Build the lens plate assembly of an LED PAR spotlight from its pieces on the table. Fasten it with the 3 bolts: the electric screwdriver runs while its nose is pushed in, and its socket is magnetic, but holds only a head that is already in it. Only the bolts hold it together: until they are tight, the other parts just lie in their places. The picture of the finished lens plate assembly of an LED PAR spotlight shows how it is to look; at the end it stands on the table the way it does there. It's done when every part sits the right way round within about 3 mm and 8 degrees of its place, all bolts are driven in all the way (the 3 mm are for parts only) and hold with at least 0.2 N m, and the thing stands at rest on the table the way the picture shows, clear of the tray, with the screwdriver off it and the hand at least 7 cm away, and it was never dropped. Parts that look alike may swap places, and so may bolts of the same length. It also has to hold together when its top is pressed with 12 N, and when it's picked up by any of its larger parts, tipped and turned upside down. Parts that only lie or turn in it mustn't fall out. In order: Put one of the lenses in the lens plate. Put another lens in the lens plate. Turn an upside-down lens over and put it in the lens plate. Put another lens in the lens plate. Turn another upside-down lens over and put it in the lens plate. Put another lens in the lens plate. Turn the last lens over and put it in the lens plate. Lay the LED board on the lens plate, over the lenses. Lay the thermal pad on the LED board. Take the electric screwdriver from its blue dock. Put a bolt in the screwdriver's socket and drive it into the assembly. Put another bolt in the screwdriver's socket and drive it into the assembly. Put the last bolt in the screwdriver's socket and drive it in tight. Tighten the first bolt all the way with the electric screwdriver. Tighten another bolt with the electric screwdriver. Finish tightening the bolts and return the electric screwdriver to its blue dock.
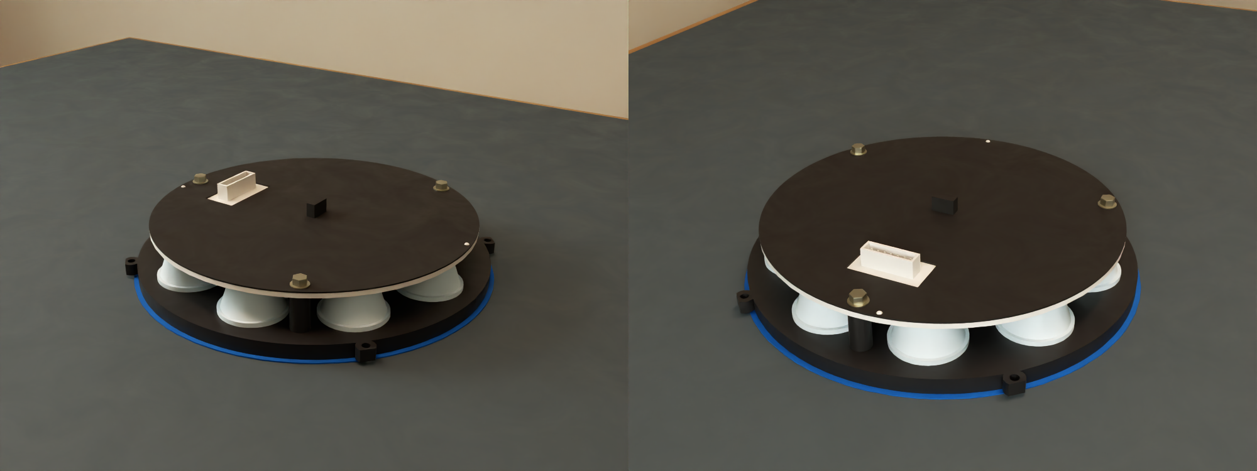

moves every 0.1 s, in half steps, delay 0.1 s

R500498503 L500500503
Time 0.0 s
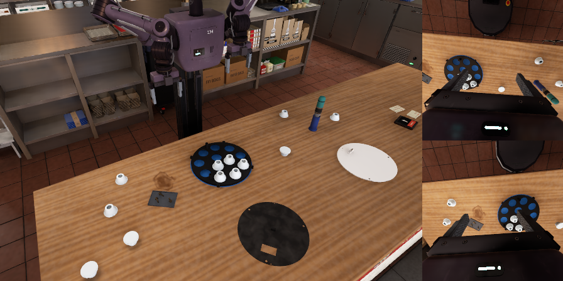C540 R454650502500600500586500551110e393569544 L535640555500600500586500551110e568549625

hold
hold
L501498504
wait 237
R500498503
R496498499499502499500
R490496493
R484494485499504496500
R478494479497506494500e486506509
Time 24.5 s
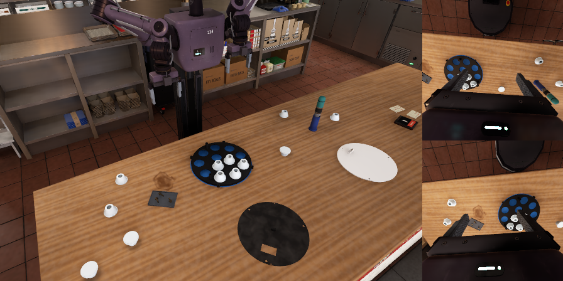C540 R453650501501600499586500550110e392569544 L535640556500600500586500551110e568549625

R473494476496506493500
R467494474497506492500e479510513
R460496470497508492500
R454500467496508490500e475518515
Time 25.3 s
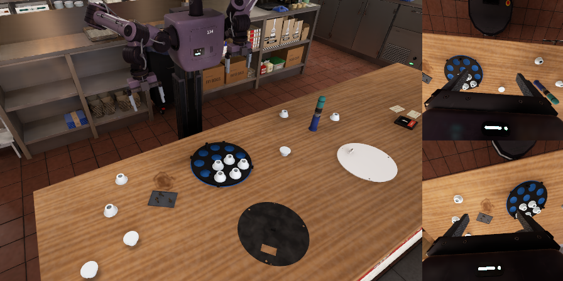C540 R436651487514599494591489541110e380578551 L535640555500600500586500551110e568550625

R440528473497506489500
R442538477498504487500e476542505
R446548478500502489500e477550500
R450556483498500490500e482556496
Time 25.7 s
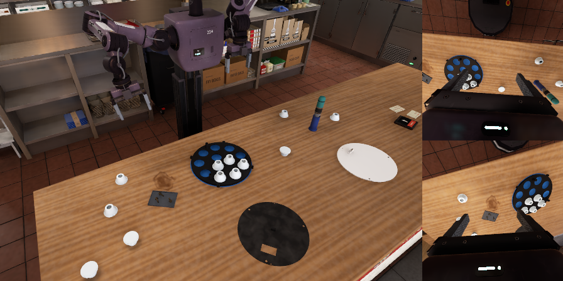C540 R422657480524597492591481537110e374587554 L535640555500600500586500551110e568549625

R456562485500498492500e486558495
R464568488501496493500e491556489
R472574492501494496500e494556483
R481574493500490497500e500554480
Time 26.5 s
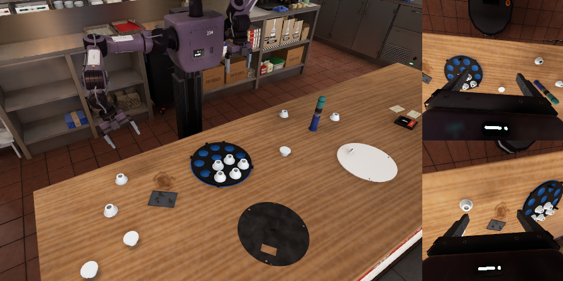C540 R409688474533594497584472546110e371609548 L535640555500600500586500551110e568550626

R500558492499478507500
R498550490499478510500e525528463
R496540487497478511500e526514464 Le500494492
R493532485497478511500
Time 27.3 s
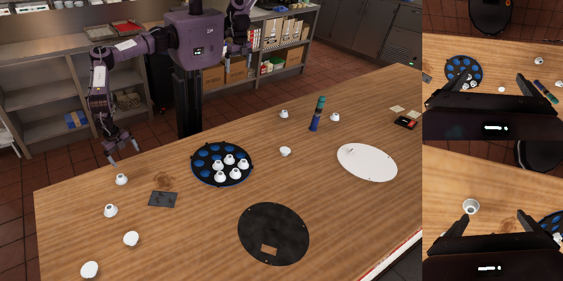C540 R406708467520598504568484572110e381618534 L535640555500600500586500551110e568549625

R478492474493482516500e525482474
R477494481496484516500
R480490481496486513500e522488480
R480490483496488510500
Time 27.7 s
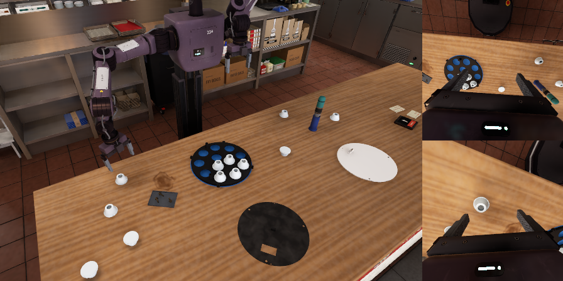C540 R402708462509600503559493581110e385616530 L535640556500600500586500551110e568550625

R484488485496492510500
R487490490497494509500
R493490493497496506500
R494494497e510492493
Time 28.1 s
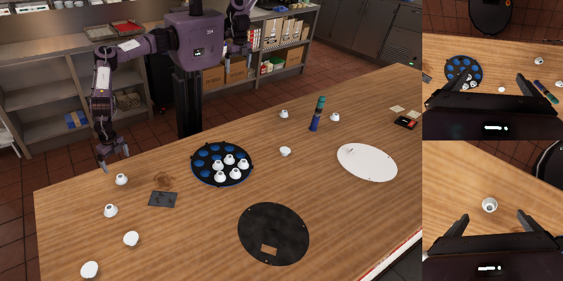C540 R398706458501600501553499585110e388614528 L535640555500600500586500551110e568549625

R499496501499498501500
hold
hold
hold
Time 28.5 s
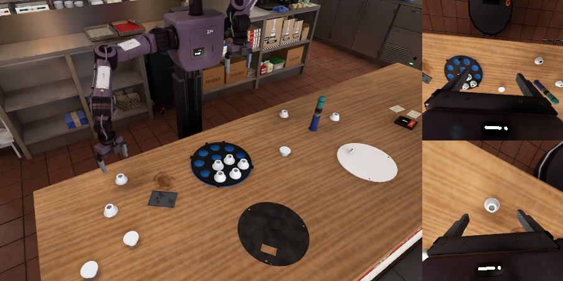C540 R397706457500600500552500586110e388613527 L535640555500600500586500551110e568549625

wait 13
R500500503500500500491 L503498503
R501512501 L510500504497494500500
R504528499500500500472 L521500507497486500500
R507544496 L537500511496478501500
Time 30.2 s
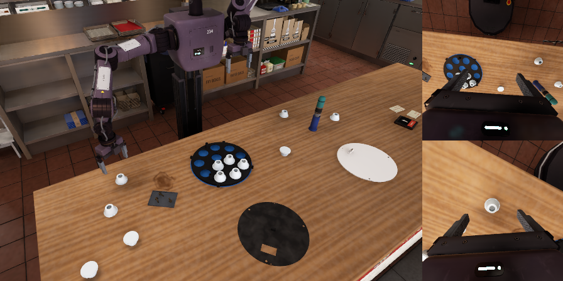C540 R397708457500600500552500586106e389613527 L536640556500600499584500554110e569549626

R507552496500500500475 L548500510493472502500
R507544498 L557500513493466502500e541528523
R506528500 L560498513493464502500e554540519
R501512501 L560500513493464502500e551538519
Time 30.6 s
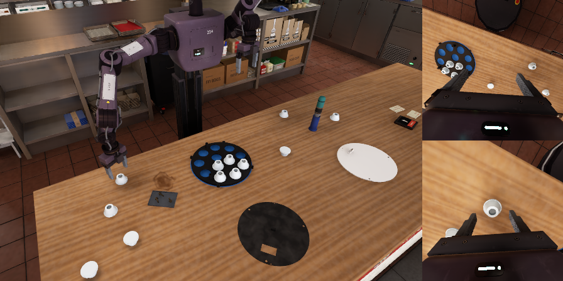C540 R398719455500600501552500586074e393617523 L547640557499600495570504572110e576553631

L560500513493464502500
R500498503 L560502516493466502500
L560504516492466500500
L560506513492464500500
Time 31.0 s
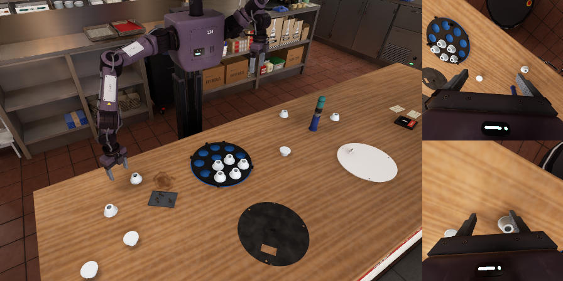C540 R398720455500600500552500586074e394618523 L561641560500599489548510587110e585560638

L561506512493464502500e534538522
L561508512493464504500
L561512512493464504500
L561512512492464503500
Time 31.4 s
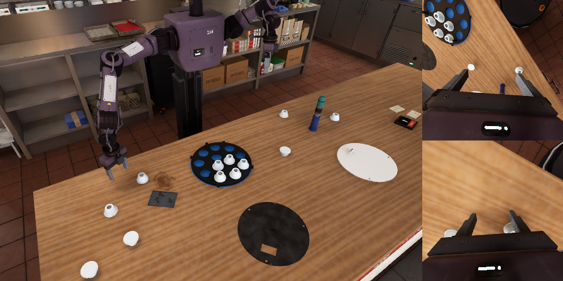C540 R398720455500600500552500586074e394618523 L574643562501599483522516596110e592568645

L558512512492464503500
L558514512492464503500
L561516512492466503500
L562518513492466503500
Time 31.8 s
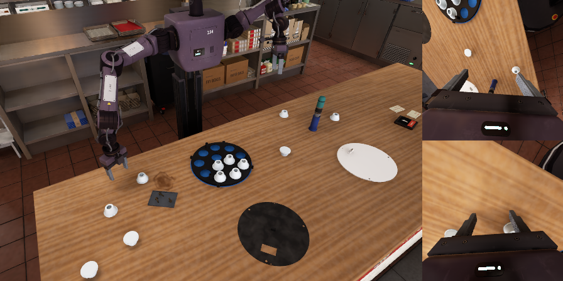C540 R398720455500600500552500586074e394618523 L587646564504597478494522597110e597575652

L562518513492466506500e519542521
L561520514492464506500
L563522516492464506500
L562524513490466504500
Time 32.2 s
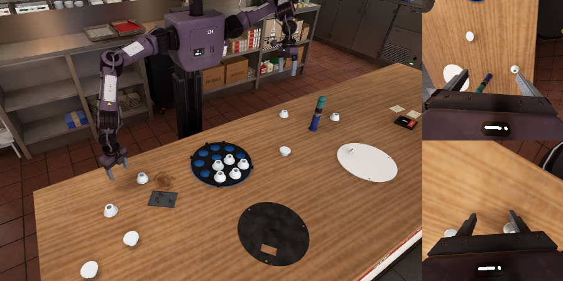C540 R398720455500600500552500586074e394618523 L601650566506596473468527591110e601585658

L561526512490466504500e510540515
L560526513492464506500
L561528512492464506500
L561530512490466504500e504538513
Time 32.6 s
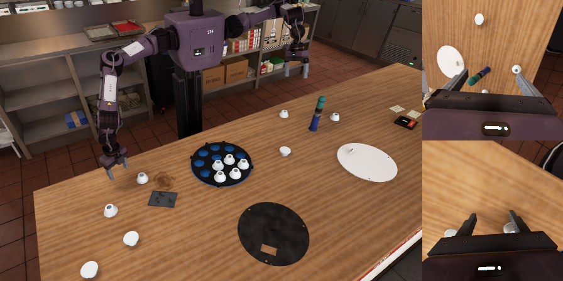C540 R398720455500600500552500586074e394618523 L615656568510595469443531576110e603593663

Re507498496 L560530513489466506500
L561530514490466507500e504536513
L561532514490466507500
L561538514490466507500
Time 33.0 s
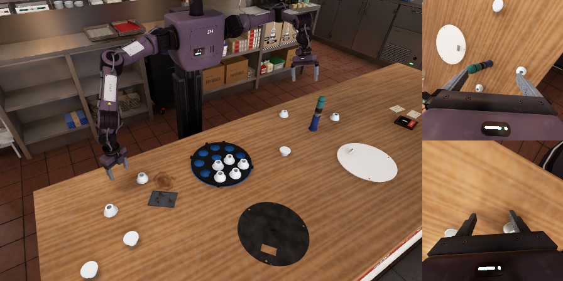C540 R398720455500600500552500586074e394618523 L628664570513593465424532557110e603601666

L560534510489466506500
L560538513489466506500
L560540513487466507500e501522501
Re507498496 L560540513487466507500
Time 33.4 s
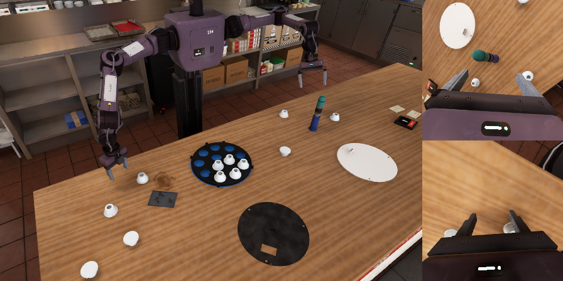C540 R398720455500600500552500586074e394618523 L642672572518591462410531532110e603606668

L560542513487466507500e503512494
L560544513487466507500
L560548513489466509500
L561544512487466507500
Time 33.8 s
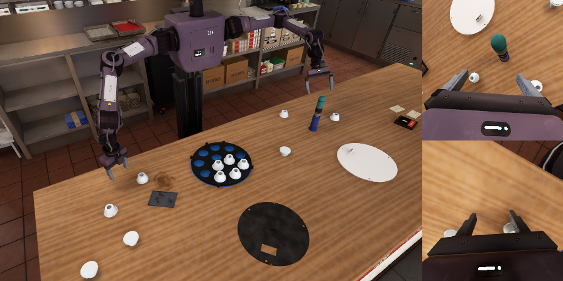C540 R398720455500600500552500586074e394619523 L655682575522589459404526505110e604610668

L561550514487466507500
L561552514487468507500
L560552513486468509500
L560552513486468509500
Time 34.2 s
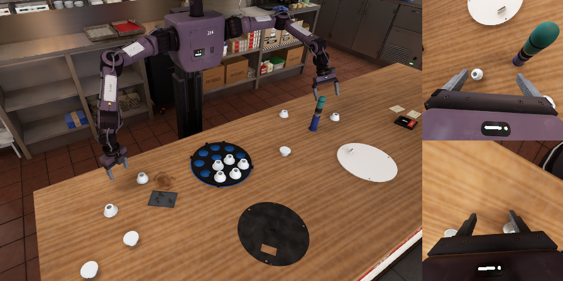C540 R399720455500600500552500586074e394618523 L669694577527586457404519478110e605611664

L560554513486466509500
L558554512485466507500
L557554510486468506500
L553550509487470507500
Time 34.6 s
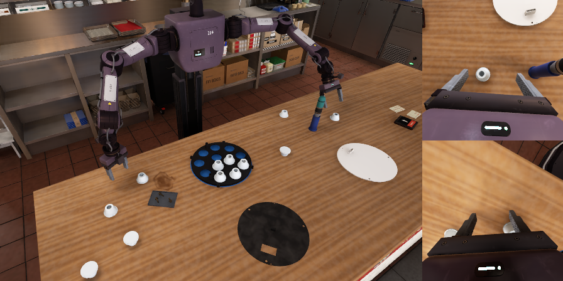C540 R399720455500600500552500586074e394618523 L683706580532584456412509452110e607614656

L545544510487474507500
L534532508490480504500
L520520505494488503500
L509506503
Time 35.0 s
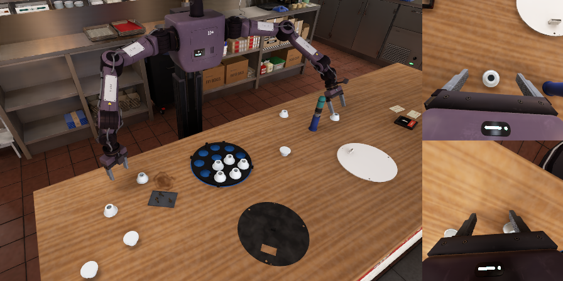C540 R399720455500600500552500586074e394618523 L692715581536582456422500438110e608621647

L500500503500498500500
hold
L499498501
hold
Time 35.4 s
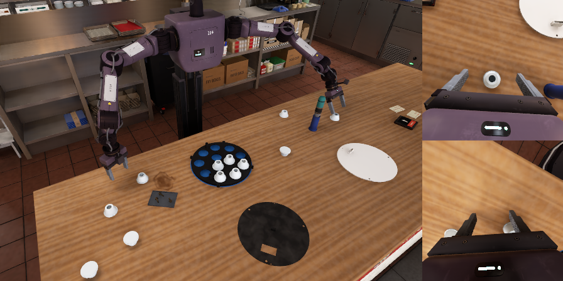C540 R398720455500600500552500586074e394618523 L693716581536582456423500436110e608622645

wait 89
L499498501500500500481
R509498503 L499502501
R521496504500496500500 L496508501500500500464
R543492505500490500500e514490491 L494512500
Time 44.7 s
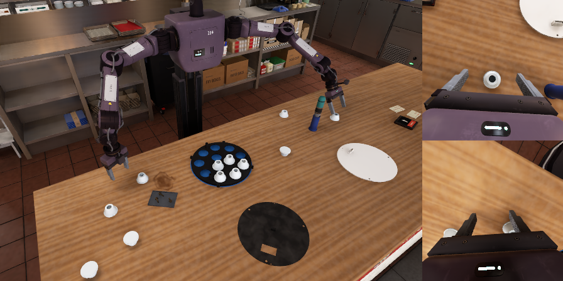C540 R400720455500600500551500586074e394618523 L693716581536582456423500436110e608622645

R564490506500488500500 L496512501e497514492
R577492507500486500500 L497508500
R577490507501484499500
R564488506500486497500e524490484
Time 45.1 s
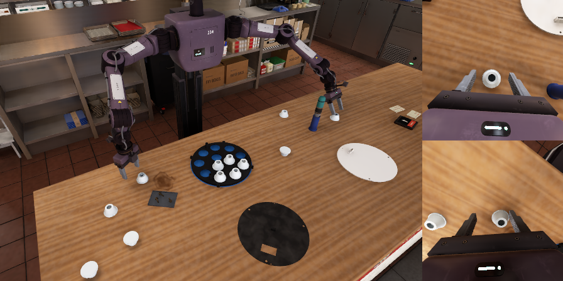C540 R414718456500600500542500591074e396617522 L693719581536582456423500436074e608624644

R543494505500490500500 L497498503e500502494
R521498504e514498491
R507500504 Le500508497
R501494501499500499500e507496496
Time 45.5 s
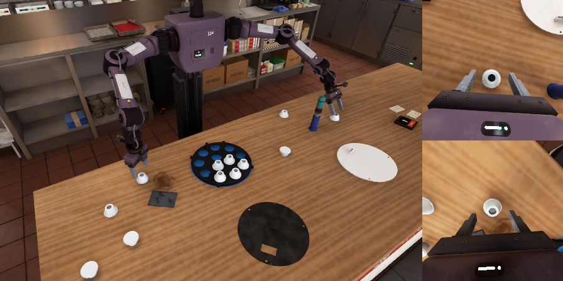C540 R423717457500600501537500593074e399616520 L693719581536582456423500436074e608625645

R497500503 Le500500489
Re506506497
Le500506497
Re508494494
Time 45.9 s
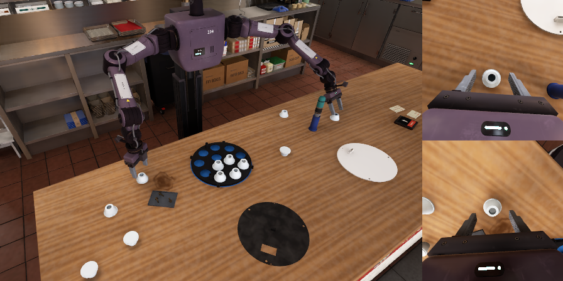C540 R423717457500600500537500593074e398617520 L693719581536582456423500436074e608624644

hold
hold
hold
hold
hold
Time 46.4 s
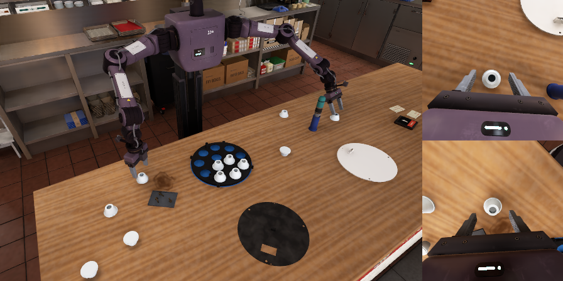C540 R423717457500600500537500593074e398616520 L693719581536582456423500436074e608624644

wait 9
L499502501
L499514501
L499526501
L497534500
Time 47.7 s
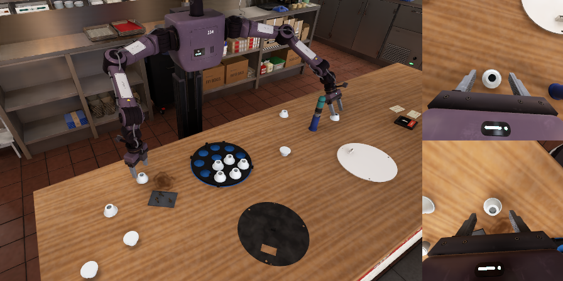C540 R423717457500600500537500593074e398616520 L693721581536582456423500436074e608625643

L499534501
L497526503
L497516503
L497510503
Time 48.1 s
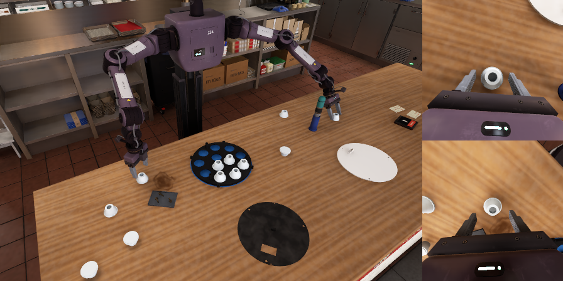C540 R423717457500600500537500593074e398616520 L693728581536582456423500436074e607630639

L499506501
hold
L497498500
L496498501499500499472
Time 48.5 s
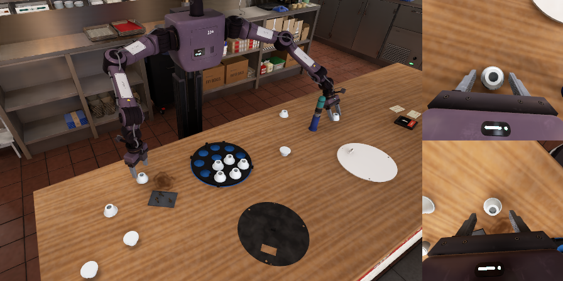C540 R423717457500600500537500593074e398616520 L693730581536582456423500436074e606632638

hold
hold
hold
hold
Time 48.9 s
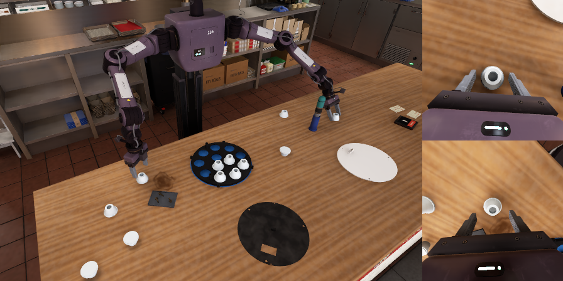C540 R423717457500600500537500593074e398616520 L693730581536582455423500436069e606632639

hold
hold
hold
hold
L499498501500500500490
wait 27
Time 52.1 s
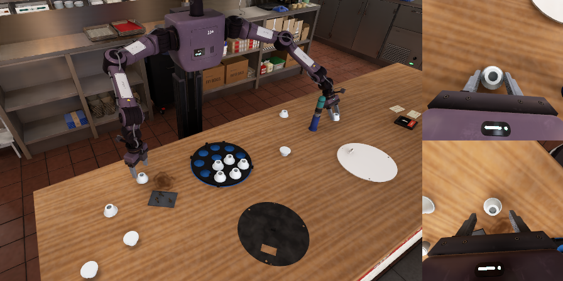C540 R423717457500600500537500593074e398616520 L693730581536582456423500436054e606632639

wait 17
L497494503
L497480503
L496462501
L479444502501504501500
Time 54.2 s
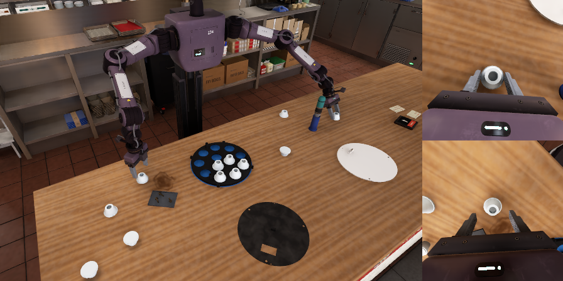C540 R423717457500600500537500593074e398616520 L693727581537582456423500436054e607631640

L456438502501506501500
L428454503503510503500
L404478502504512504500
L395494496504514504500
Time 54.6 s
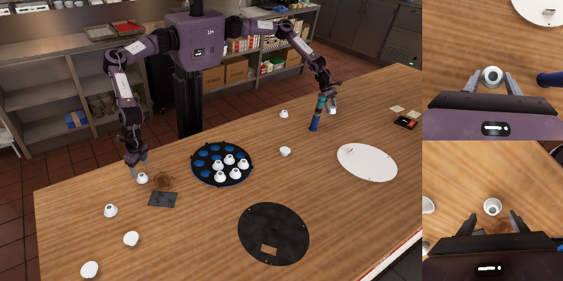C540 R423717457500600500537500593074e398616520 L681717582533583455419500441054e608620653

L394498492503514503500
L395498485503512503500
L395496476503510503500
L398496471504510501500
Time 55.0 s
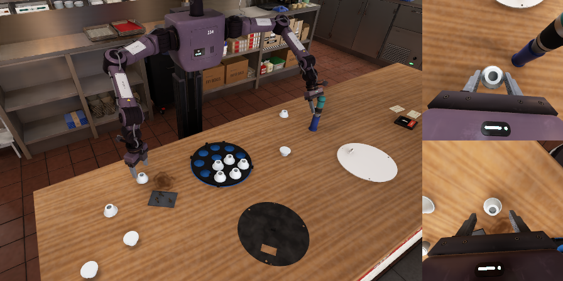C540 R423717457500600500537500593074e399616520 L658716579527585455414500448054e605617665

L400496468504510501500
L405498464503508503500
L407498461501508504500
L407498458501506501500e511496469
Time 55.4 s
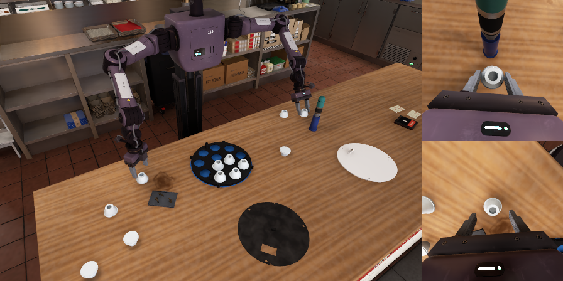C540 R423717457500600500537500593074e399616520 L636716571523586455411500454054e604617666

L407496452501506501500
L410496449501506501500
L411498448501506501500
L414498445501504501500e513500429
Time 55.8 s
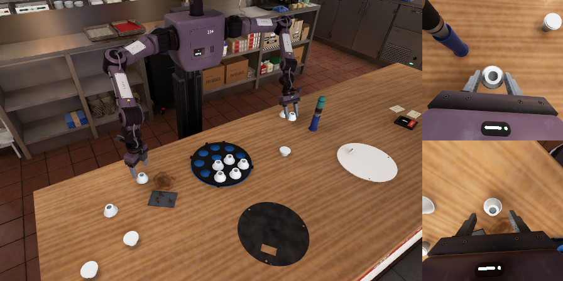C540 R423717457500600500537500593074e399615520 L616716560520587456409500458054e607617659

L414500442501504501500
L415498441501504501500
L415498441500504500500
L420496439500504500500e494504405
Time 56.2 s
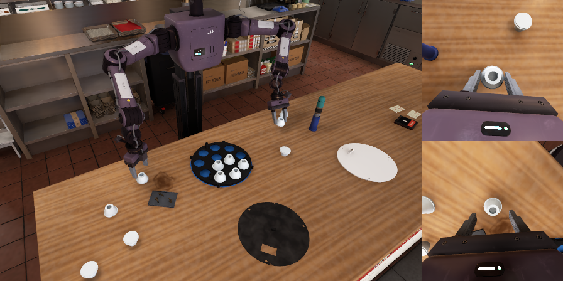C540 R423717457500600500537500593074e399615520 L597716547518588456408500461054e608618643

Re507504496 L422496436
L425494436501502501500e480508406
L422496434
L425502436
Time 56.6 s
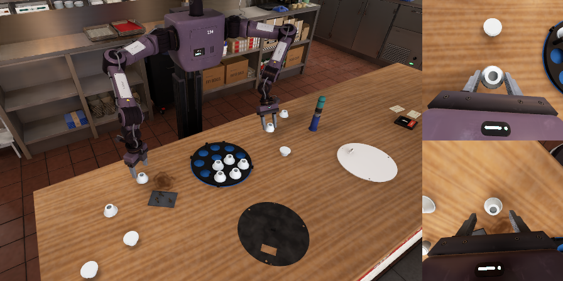C540 R422717457500600500537500593074e398616520 L580715533517588456407500463054e606618623

L428496433500502500500
L428496433
L427496432
L427496432e439510419
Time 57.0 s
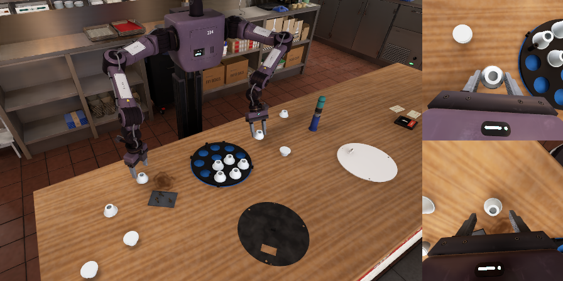C540 R422717457500600500537500593074e398616520 L563715517517589457407500464054e597622603

L427496432500502500500
L427496432
L429502435
L445516450
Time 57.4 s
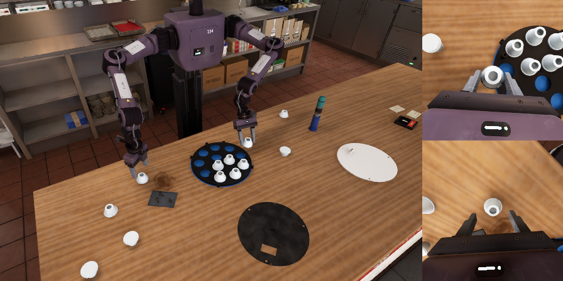C540 R422717457500600500537500593074e399615520 L547715501516589457406500465054e583625587

L464534468499502501500
L483540486
L496532499
L501516504
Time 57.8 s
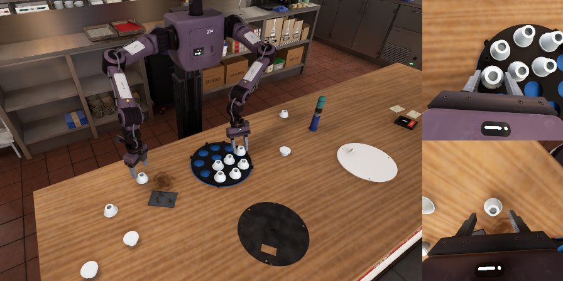C540 R422717457500600500537500593074e398615520 L540723495515589457406499465054e572630580

hold
hold
hold
hold
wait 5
